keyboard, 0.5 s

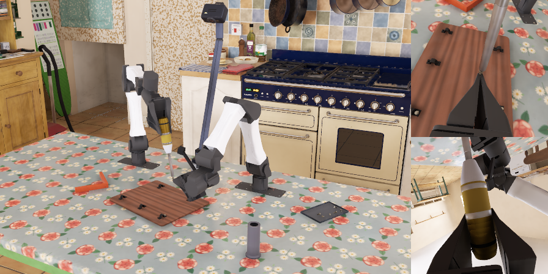R -150 560 1729, 40 35 -85, 92 -8 39, 36. L -117 739 1700, -63 53 57, 68 2 73, 1. Camera 1600, 0 32 95, 100 1 0

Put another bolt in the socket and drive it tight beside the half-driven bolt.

R> x10 L> a1 w3 e1 x1
